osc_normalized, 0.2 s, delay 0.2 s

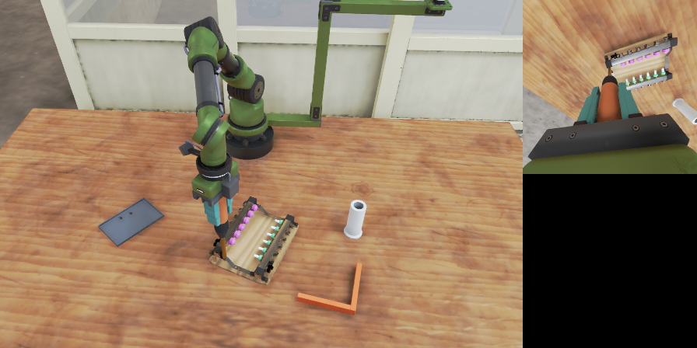R 490 -18 196, 0 0 -100, -87 50 0, 32. Camera 1109 109 884, -74 -4 -68, -6 100 0

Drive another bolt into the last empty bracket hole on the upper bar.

[0.000, 0.000, 0.000, 0.000, 0.000, 0.000, 0.68]
